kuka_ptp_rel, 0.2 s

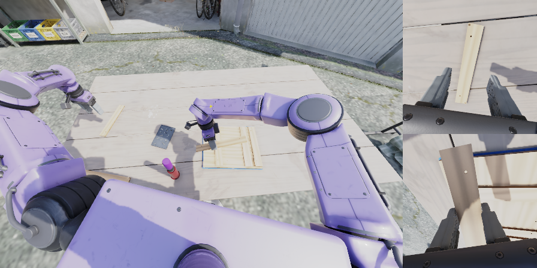R joints 100 -6 59 78 83 102 -62, 411 22 874, -19 -35 -92, 94 21 -28, 37. L joints 124 58 -1 52 -11 -73 -14, 451 686 898, -1 -1 -100, -4 100 0, 58. Torso joints 765. Base. Camera 116 16 1464, 49 11 -86, 22 -97 0

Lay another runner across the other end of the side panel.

R: PTP_REL {A1 0.38, A2 0.57, A3 0.01, A4 2.54, A5 -1.86, A6 -3.23, A7 -3.69}
R: GRIP(27.0)
